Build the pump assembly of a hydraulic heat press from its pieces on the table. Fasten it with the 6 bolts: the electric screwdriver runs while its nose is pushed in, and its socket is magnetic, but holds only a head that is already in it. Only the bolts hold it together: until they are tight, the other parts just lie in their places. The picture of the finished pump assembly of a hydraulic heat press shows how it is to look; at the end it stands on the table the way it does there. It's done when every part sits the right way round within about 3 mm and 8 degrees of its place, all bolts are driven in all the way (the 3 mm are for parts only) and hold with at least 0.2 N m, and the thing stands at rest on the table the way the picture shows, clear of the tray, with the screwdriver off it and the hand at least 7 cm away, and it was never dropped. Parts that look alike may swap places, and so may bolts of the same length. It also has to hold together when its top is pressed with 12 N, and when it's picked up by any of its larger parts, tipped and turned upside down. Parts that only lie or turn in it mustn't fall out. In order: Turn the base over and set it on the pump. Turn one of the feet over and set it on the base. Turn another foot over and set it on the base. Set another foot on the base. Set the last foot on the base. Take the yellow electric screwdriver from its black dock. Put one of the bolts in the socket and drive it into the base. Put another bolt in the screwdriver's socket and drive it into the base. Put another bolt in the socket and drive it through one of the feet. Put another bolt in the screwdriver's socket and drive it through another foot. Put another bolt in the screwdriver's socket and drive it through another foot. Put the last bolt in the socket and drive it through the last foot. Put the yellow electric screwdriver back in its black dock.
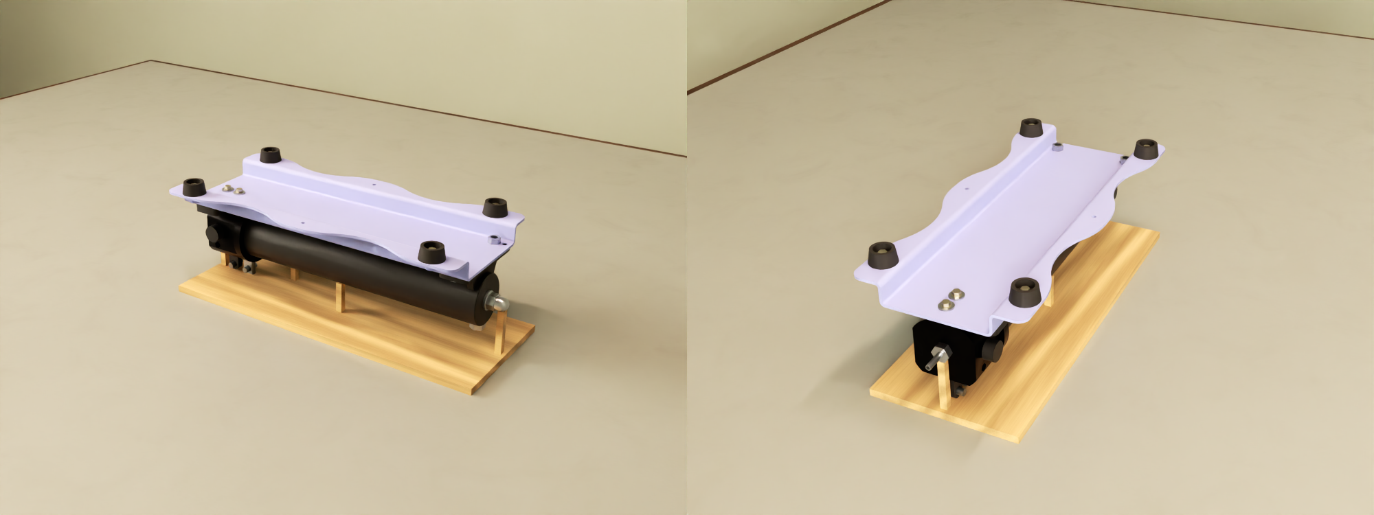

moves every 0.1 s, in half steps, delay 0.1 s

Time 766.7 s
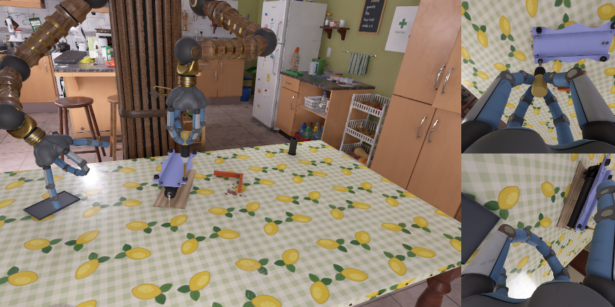C525 R382623469561576520573456447000t500492662i635500666m500507662r364500666e289550544 L469587475499600496436502577024t500527677i521499677m500484677r480499678e536511559

R524486519526522488500 Lt497465476
R523486518526522488500 Lt497465476
R523484518527520491500 Lt497465476
R524484519527520491500 L501500503t497465477
R526486519529518490500e513512506 L501498503t497465476
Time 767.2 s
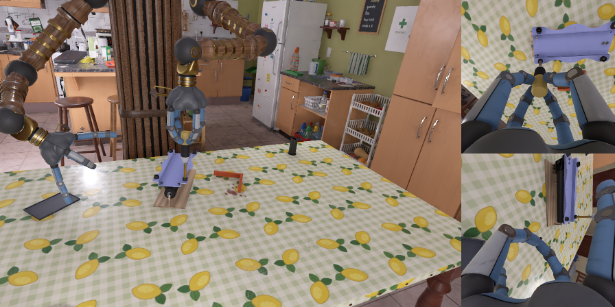C525 R389619474572564524555467424000t500492662i635500666m500507662r364500666e292555549 L469587475499600496436502577024t500527677i521499677m500484677r480499678e536511559

R526484519529518490500 L504496502t497465476r538509472
R525484517529516492500 L504496502t497465476
R522486515524514492500 Lt497465476
R518488513521512494500 L501498503t497465476
R513494511515508496500 Lt497465476
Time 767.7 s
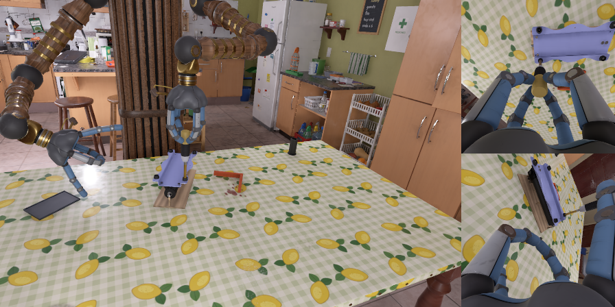C525 R396615478581551527540485409000t500492662i635500666m500507662r364500666e295560552 L469586475499600496436502577024t500527677i521499677m500484677r480499678e536511559

R507496508508504497500 Lt497465476
R504498506504500497500 Lt497465476
Lt497465476
Lt497465476
Lt497465476
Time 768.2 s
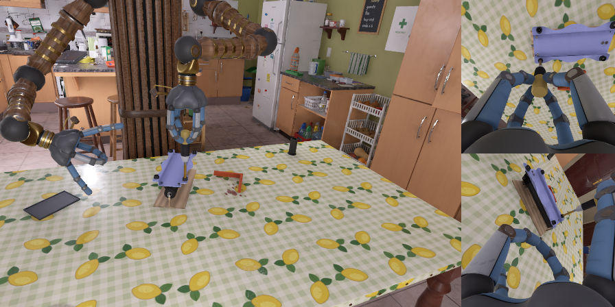C525 R397614479583548528537490408000t500492662i635500666m500507662r364500666e296561553 L469586475499600496436502577024t500527677i521499677m500484677r480499678e536511559

Lt497465476
Lt497465476
Lt497465476
Lt497465476
Lt497465476
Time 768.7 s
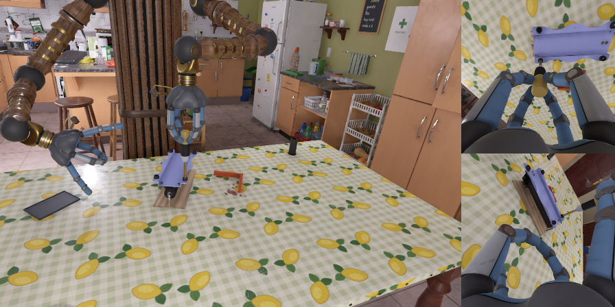C525 R397614479583548528537490408000t500492662i635500666m500507662r364500666e296561553 L469586475499600496436503577024t500527677i521499677m500484677r480499678e536511559

L501490503t497465476
L499480502t497465476
L495466506496506503500t497465476r539509471e505482498
L488460516495512506500t497465476
L480470523492518512500t497465476r538510472
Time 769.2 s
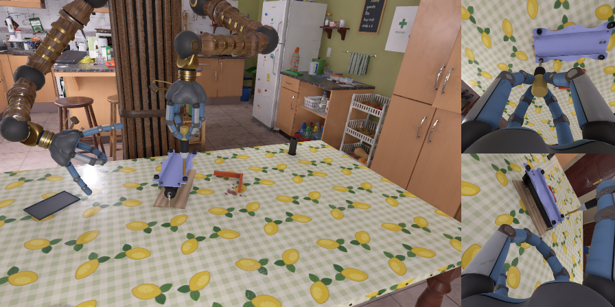C525 R397614479583548528537490408000t500492662i635500666m500507662r364500666e296561553 L468582476498600494439503579024t500527677i521499677m500484677r480499678e537509559

L474484525489524517500t497465476i464513473
L474494525489528519500t497465476
L477496524487528518500t497465476
L477498524485526517500t497465476e523526536
L476498526485526517500t497465476
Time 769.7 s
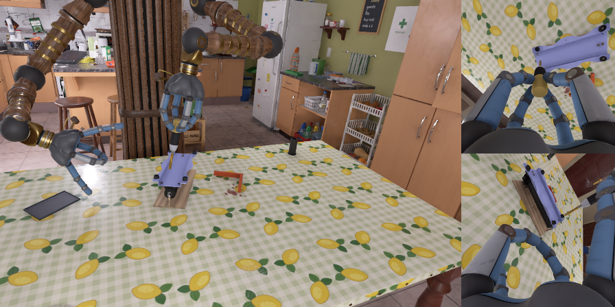C525 R397614479583548528537490408000t500492662i635500666m500507662r364500666e296561553 L460579482480597486459505591024t500527677i521499677m500484677r480499678e544514568

L473496527483526516500t497465476
L473496524482526518500t497465476
L474498525481526517500t497465476
Rt500502499 L473500527480526515500t497465476
L473498527480524515500t497465476e510530543
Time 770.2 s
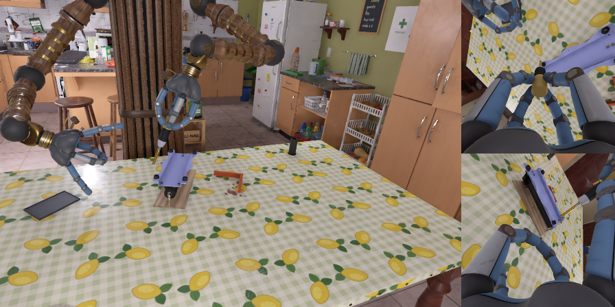C525 R397614479583548528537490408000t500492662i635500666m500507662r364500666e296561553 L452578488462589477482517597024t500527677i521499677m500484677r480499678e549523580

L473496529480524515500t497465476
L473494527477524515500t497465476
Rt500501499 L473492524475522515500t497465476
L470494525474520512500t497465476
L464496523474520512500t497465476
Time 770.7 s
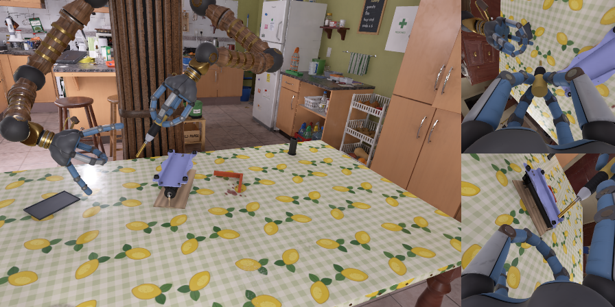C525 R397614479583548528537490408000t500492663i635500666m500507663r364500666e296561553 L443577494445578469500537593024t500527677i521499677m500484677r480499678e551532592

L459500516476520513500t497465476e491530522
L455502505480516510500t497465476
L456506494488510505500t497465476
L458508486496504505500t497465476
L469506487t497465476
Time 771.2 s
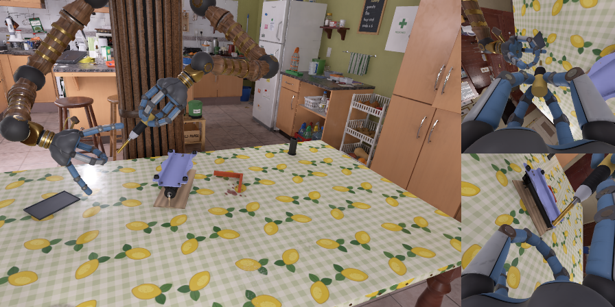C525 R397614479583548528537490408000t500492663i635500666m500507663r364500666e296561553 L431578495435567465510553584024t500527677i521499677m500484677r480499678e548540596

L479506492t497465476
L488508497t497465476
L493506501t497465476
L496502503t497465476
Lt497465476
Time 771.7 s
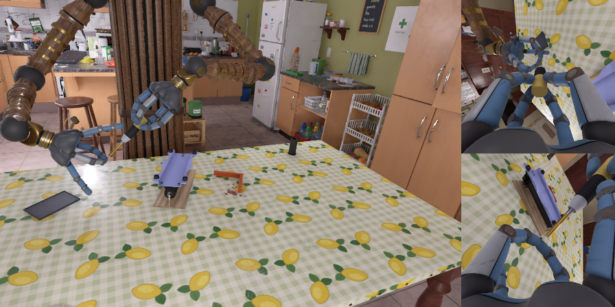C525 R397614479583548528537490408000t500492663i635500666m500507663r364500666e296561553 L426581492434567465509553584024t500527677i521499677m500484677r480499678e543542593

Lt497465476
Lt497465476
Lt497465476
Lt497465476
Lt497465476
Lt497465476
Lt497465476
Lt497465476
Lt497465476
Lt497465476
Lt497465476
L500498504t497465476
L497502505500500500500t497465476
L496502505t497465476
L494502504t497465476
L494500504500502500500t497465476
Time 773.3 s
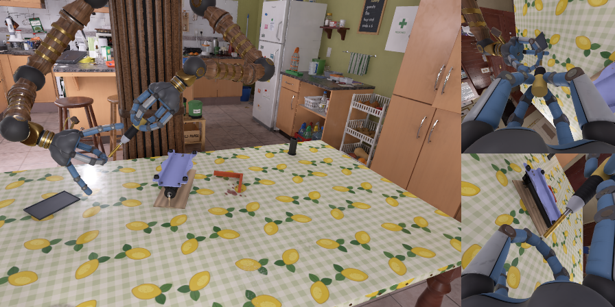C525 R397614479583548528537490408000t500492663i635500666m500507663r364500666e296561553 L425582492434567465509553584024t500527677i521499677m500484677r480499678e543543592

R501496503 L496500503t497465476
L499500502500500500500t497465476
L499502502t497465476e499494493
L499502502507492503500t497465476i464513474
L501502503517480511500t497465476
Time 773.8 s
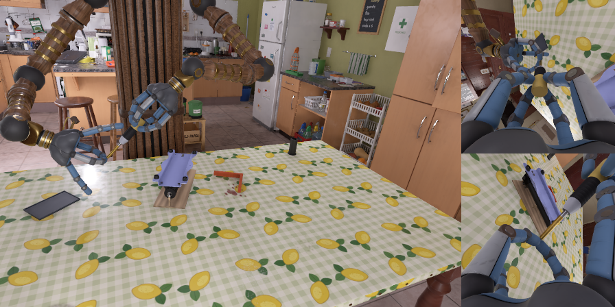C525 R397614479583548528537490408000t500492663i635500666m499507663r364500666e296561553 L423583492435567466510553585024t500527677i521499677m500484677r480499678e542542591

L501502503523476513500t497465476
L501502503523474513500t497465476
L499502502523474511500t497465476
Rm501498499 L498500504523476511500t497465476
L498500504523474513500t497465476
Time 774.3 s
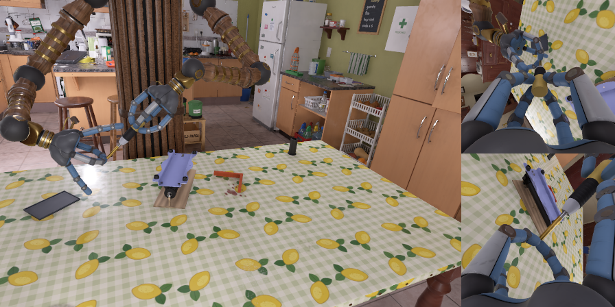C525 R397614479583548528537490408000t500492663i635500666m499507663r364500666e296561553 L424584492435567465485534593024t500527677i521499677m500484677r480499678e538548594

L500500504523474513500t497465476r537510473e485520508
Rm500498498 L500500504523476513500t497465476
L501500503523474513500t497465476
L501500503523474511500t497465476
L501498503523476511500t497465476
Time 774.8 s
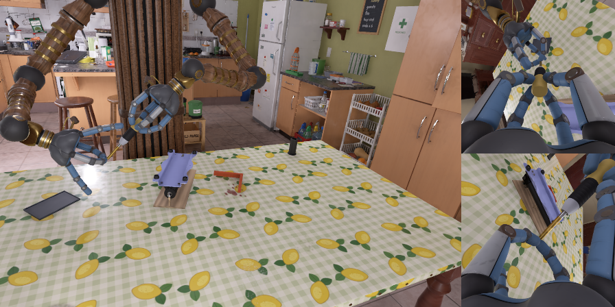C525 R397614479583548528537490408000t500492662i635500666m500508663r364500666e296561553 L424584492435567464460510591024t500527677i522499678m500484677r480499678e534554597

L500498500523474513500t497465476
L501500503523474513500t497465476
L502496505514482509500t497465476e491508505
L503492508505494504500t497465476
L507490508t497465476
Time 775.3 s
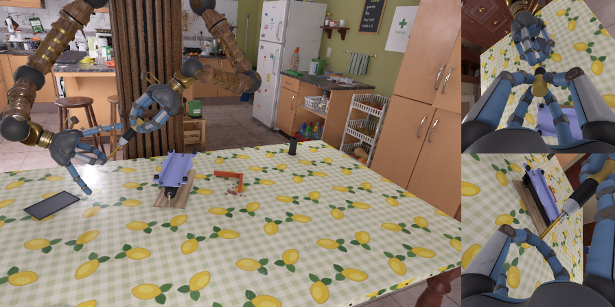C525 R397614479583548528537490408000t500492662i635500666m500508663r364500666e296561553 L424584492436568464441487579024t500527677i522499678m500484677r480499678e530559600

L512490508t497465476
L512490508t497465476i464513473
R501500503 L512492508t497465476m500523486r538510472
L511494505t497465476
Lt497465476
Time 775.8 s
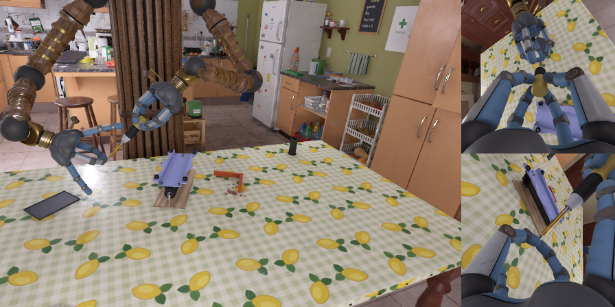C525 R397614479583548528537490408000t500493662i635500666m500507662r364500666e296561553 L427582494436568464441486579024t500527677i522499678m500484677r480499678e531558601

Lt497465476r537510473
Lt497465476
Lt497465476
Lt497465476r538510472
Lt497465476
Lt497465476r537510473
Lt497465476
R497496501 L505494504t497465476
R489492499 L512492508t497465476r538510472
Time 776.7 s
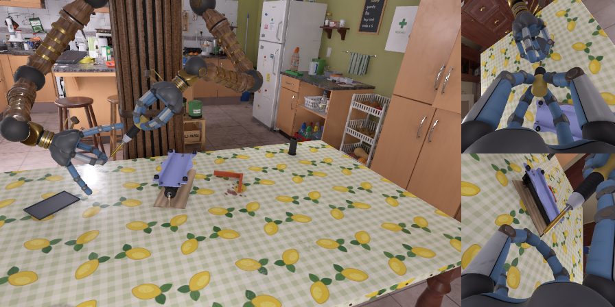C525 R397614479583548528537490408000t500493662i635500666m500507662r364500666e296561553 L427582494436568464441486579024t500527677i522499678m500484677r480499678e532558602

R477488498498500504500 L520488510501500498500t497465476
R462486495497500507500e474478494 L525482503505500489500t497465476r537510473
R454488498495500515500 L528480493509500482500t497465476
R461498508491500527500 L524482483514500476500t497465476
R469504518489500532500 L519482474517500470500t497465476
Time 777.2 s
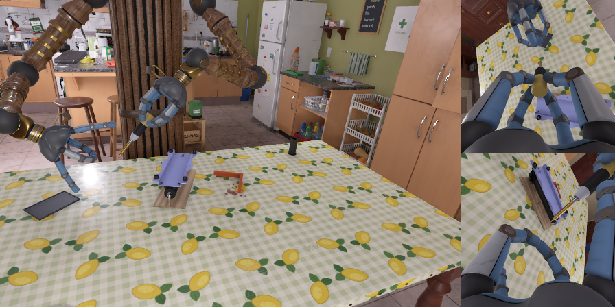C525 R388613478578557526538491408000t500493662i635500666m500507662r364500666e291557553 L433579493443576468439488578024t500527677i522499678m500484677r480499678e535553597

R475504524488500534500 L516482472516500468500t497465476r538510472e501416394
R477504524487500536500 L514482471516500468500t497465476
R478506527489500537500 L513482469516500468500t497465476
R479506525489500537500 L510482469518500468500t497465476
R479506525488500534500 L512482470517500470500t497465476m500523485
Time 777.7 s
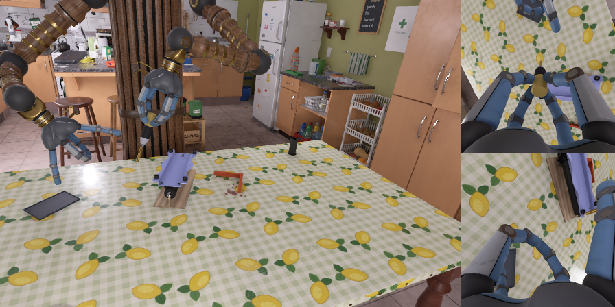C525 R380616484554582518540493409000t500493662i635500666m500507662r364500666e280548555 L438576484470594482437494577024t500527677i522499678m500484677r480499678e534532571

R479508525488498534500 L512486470515500469500t497465476
R480510528489498537500e487468472 L512490470516500468500t497465476e445430425
R482510529489500537500 L510500474513500473500t497465476
R479510530489500537500 L508520484508500484500t497465476
R482508529490500535500 L506532496504500491500t497465476
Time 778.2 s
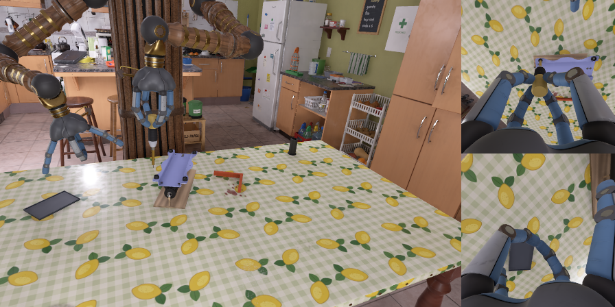C525 R372620490523597507542497409000t500493662i635500666m500507662r364500666e275540551 L442575476496600497436500577024t500527677i522500678m501484677r480499678e522514550

R486506524490500531500 L505526503t497465476
R489506519493500523500 L502514505t497465476
R491504514497500516500 L500508504t497465476
R494500508497500510500 L499504502t497465476
R497498505 Lt497465476
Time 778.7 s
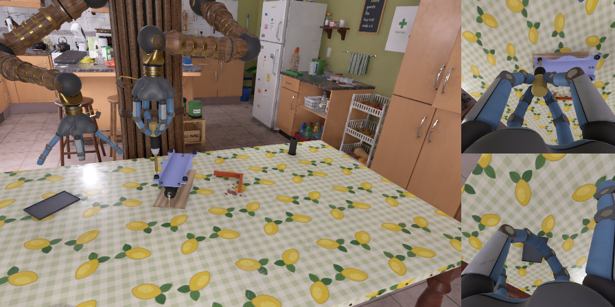C525 R368622494501600500542500409000t500493662i635500666m500507662r364500666e276538545 L442581476499600498436501577024t500527677i522500678m501484677r480499678e519516549

Lt497465476
Lt497465476i464512474
Lt497465476
Lt497465476
Lt497465476
Lt497465476
Lt497465476
Lt497465476
Lt497465476
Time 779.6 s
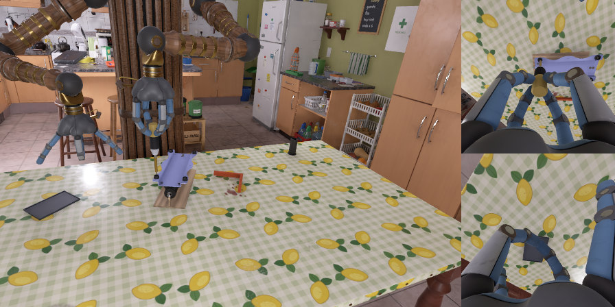C525 R367622495500600500543500409000t500493662i635500666m500507662r364500666e277538545 L442582476499600498436501577024t500527677i522500678m501484677r480499678e519516549

Lt497465476
Lt497465476
Lt497465476
Lt497465476
Lt497465476m499523486
Lt497465476
L501500503t497465476m499523485
L502502501t497465476
L502500501t497465476
L502500501t497465476
